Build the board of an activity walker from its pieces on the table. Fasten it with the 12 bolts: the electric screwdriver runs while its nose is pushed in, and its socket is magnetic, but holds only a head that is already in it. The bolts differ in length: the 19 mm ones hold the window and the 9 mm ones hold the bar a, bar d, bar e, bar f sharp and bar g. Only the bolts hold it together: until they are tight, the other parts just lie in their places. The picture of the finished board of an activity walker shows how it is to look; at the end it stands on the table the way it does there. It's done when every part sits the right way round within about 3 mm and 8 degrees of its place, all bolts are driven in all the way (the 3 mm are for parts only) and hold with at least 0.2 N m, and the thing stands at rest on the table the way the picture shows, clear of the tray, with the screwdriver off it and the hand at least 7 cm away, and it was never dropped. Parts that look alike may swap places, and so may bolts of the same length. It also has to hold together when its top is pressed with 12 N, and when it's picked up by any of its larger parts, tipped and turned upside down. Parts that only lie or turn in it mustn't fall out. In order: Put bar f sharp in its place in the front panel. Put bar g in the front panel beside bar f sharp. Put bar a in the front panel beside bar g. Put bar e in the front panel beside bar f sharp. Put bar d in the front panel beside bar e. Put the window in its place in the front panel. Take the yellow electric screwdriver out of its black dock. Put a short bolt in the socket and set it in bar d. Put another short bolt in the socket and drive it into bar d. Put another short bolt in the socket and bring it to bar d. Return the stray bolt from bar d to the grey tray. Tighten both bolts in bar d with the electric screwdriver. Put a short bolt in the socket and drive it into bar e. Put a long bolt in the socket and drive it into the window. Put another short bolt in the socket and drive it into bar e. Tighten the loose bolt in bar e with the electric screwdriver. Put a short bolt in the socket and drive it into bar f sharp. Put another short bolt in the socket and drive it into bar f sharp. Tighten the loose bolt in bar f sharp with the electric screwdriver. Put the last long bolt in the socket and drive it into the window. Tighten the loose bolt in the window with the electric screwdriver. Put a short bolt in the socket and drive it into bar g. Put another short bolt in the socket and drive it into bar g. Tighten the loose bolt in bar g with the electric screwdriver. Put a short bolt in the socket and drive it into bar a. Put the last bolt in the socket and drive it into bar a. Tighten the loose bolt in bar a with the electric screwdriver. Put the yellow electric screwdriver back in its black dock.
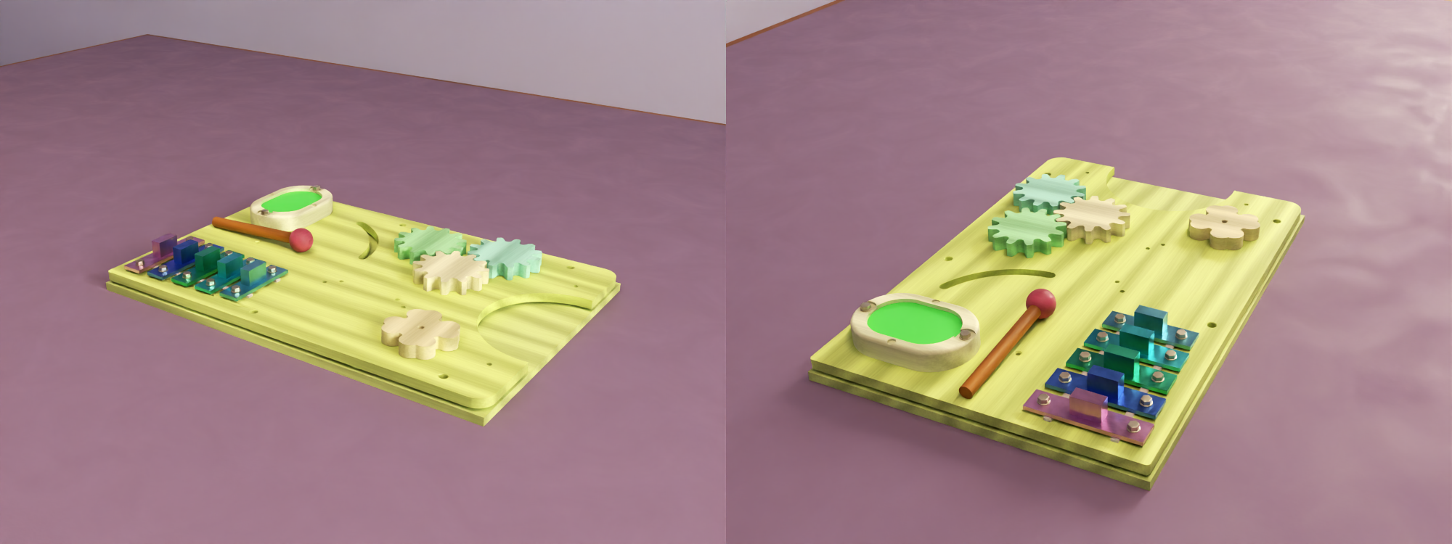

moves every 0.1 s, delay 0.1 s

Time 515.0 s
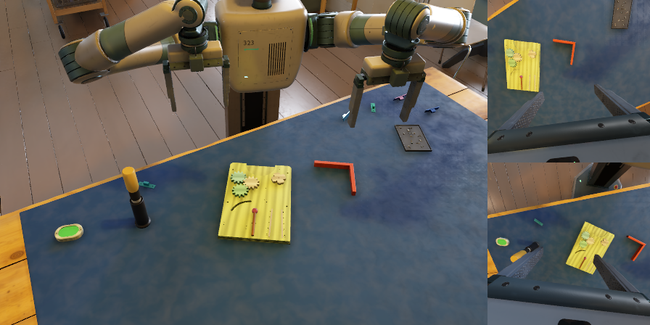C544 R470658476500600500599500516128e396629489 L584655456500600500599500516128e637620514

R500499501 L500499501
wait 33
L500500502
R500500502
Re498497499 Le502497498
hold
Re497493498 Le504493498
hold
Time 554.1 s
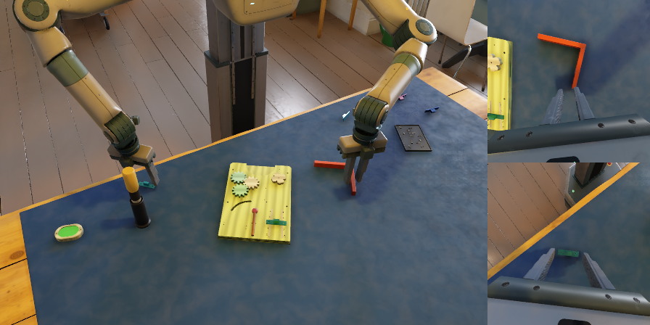C544 R418735482506598520595500469070e371603501 L584726471500600501597500523028e629640541

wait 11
R500499502500500500460
R500501502500499500460
R501504501500499500465
R501506501
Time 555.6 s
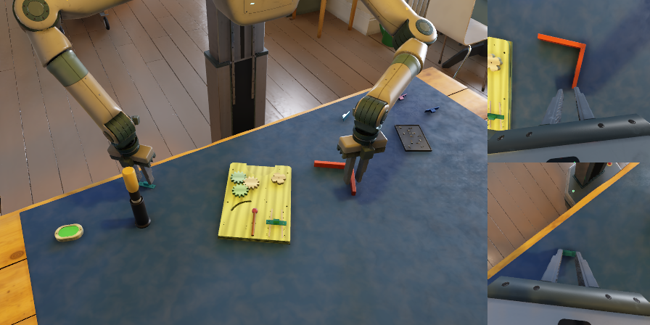C544 R418736482506598520595500469028e371603501 L584726471500600501597500523028e629640541

R501507501500499500500
R500506501
R501506501
R501506502
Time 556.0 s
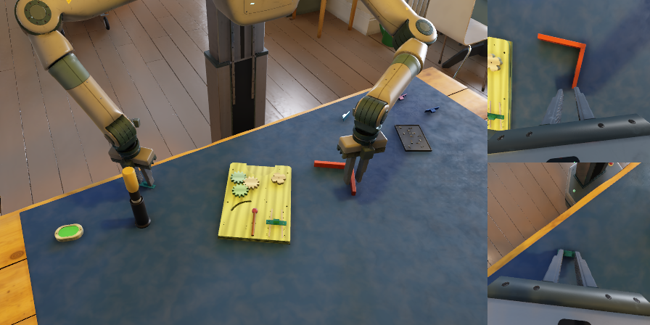C544 R418738482506598520596500470028e372604500 L584726471500600501597500523028e629640541

R501505502
R500503502
hold
hold
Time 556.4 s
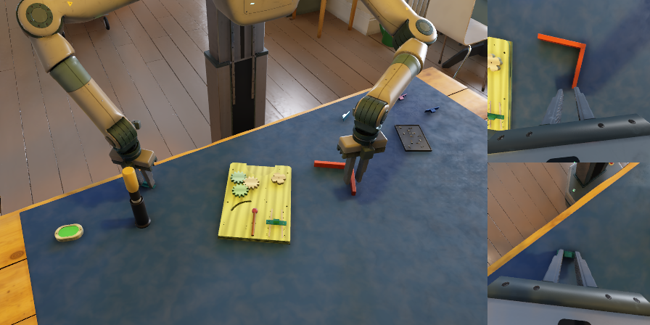C544 R418740482506598520596500470028e372606499 L584726471500600501597500523028e629640541

R500500501500500500472
hold
hold
hold
hold
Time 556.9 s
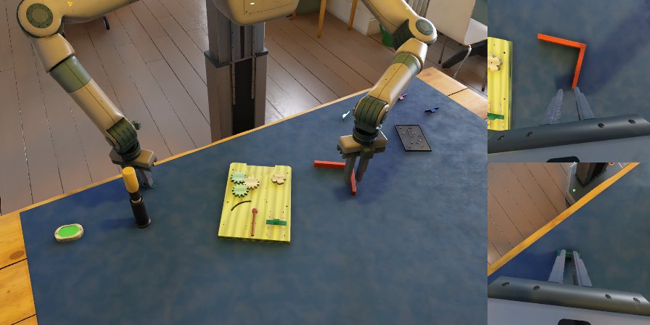C544 R418740482506598520596500470017e373606499 L584726471500600501597500523028e629640541

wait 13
R501499501 L500499502500500500540
R501495502 L501499506500499500540
R501488502 L502499512500498500524
R506476500 L505499524500496500500
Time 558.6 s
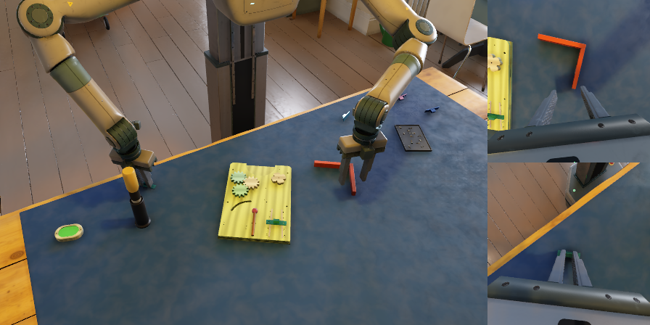C544 R418740482506598520596500470017e372606499 L584725471500600501597500523068e629641541

R513464498499499500500 L507500536500494500500
R531464492499498499500 L508501550499491500500
R547472486500497500500 L510502560500489500500
R561484481501496500500e522519472 L510503566500488500500
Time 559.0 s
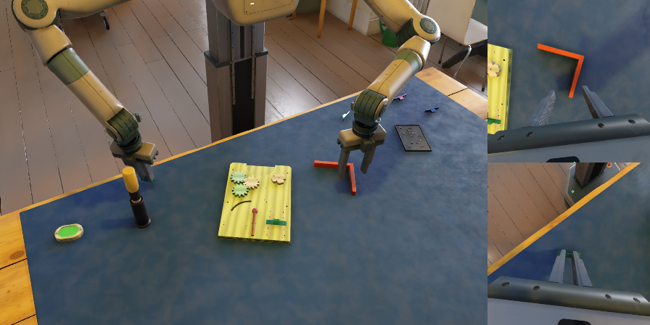C544 R422731481506598519596500471017e371602501 L585726480500600500596500529069e635642548

R568493478501496500500 L510503567500488500500
R569497477500496500500 L510503567500487500500
R569498477499497500500 L510501568500487501500e528505549
R569497477499497500500e543527461 L511500568501487501500
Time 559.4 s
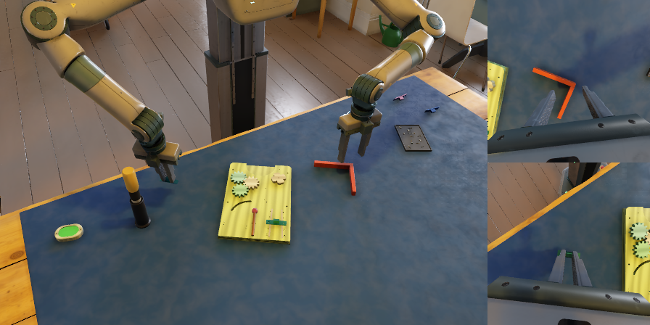C544 R442727474505598521597500475017e379609492 L589727501500600499591500541069e645645563

R570497476499496500500 L511501569501488500500
R570497476499496500500 L511502570501488500500
R570498476499496500500 L512504570500488500500
R569498477499496499500 L511502570500487500500
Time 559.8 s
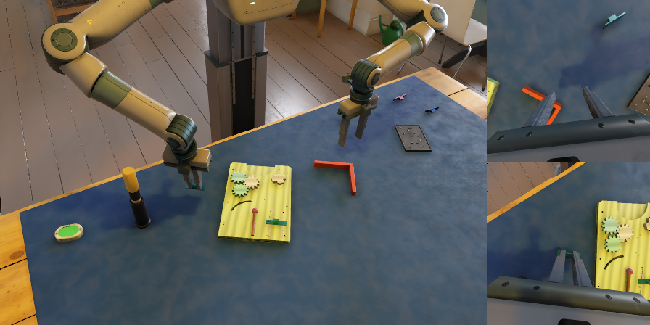C544 R464727466505598521598500479017e393617480 L592727523500600499584500554069e654646580

R569498478500496499500 L510501569500487500500
R568499479500496499500e560517470 L510500569500487500500e516492557
R568499478500496500500 L511500569501488501500
R568499477499496500500 L511501567501488501500
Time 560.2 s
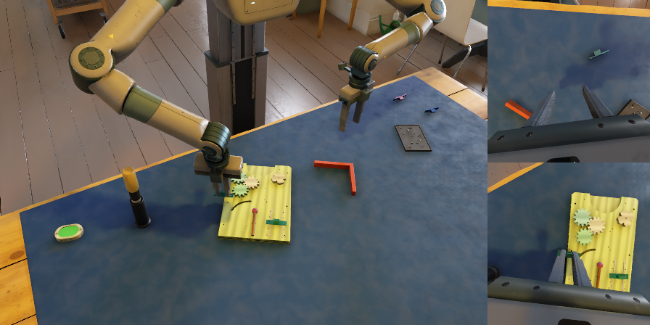C544 R486727458504598521599499484017e410624469 L596728545500600499576501565069e659646600

R569497477499497500500 L510503563501488501500
R567498477499497500500 L508510554500490500500
R564499478499497500500 L506516543500492500500
R553506482499497500500 L504519528
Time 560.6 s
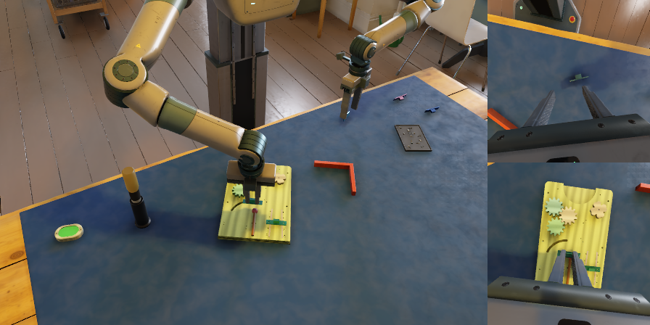C544 R508726451503598521599500488017e431628462 L600729565499600499566501575069e663641618

R541513486 L502518514
R525517491499498499500 L500513505
R512517496 L499507502
R503512499
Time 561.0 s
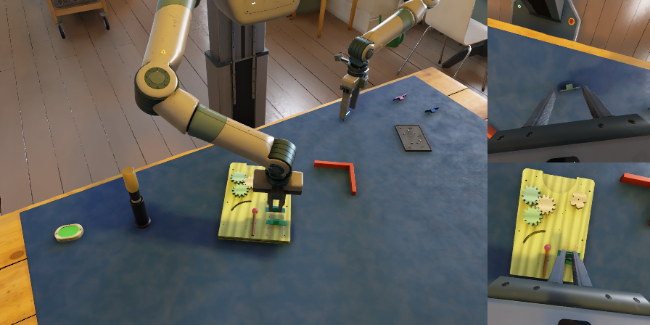C544 R523730445502598521600500490017e447632459 L601735572499600499563501577069e662642625

R499508500
hold
hold
hold
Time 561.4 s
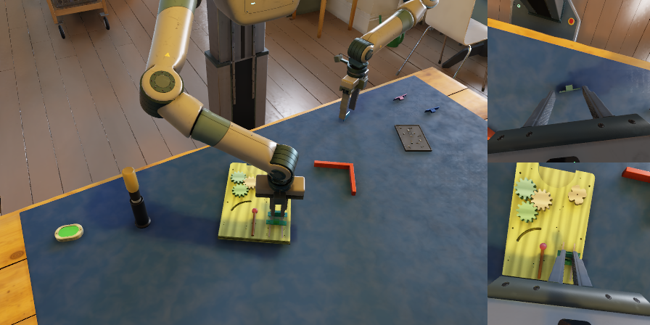C544 R524733445503598521600499491017e449634460 L601736572499600499563501577069e662642625

hold
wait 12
R498500501500501501500
R498502501
R498502501
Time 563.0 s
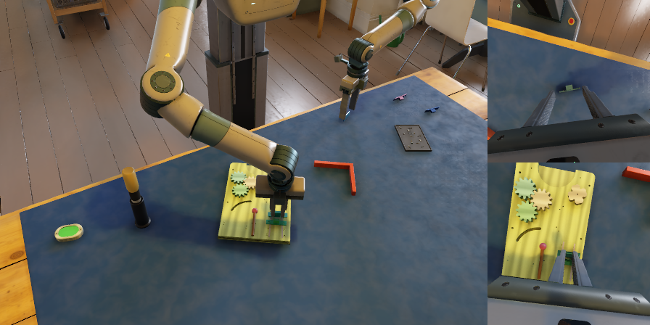C544 R524733445503598521600499491017e449634460 L601736572499600499563501577069e662642625

R498502501500501500500
R499501501
R499501501
R499501501
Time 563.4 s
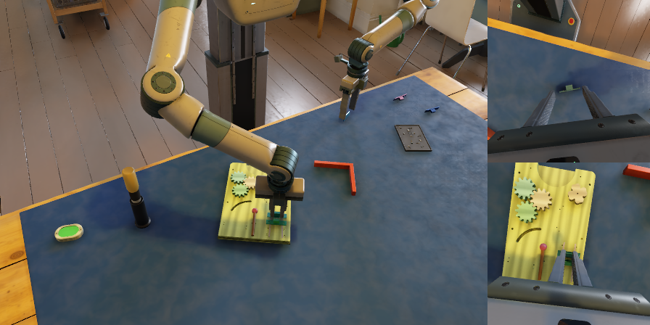C544 R524734445502598521599500490017e449635460 L601736572499600499563501577069e662642625

R500501501
R500501501
hold
R499501501
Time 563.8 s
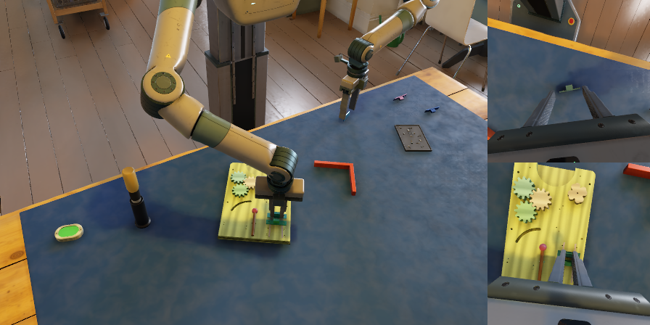C544 R524735445502598521599500490017e449635460 L601736572499600499563501577069e662642625

R499501501
R499501501
R500501501
hold
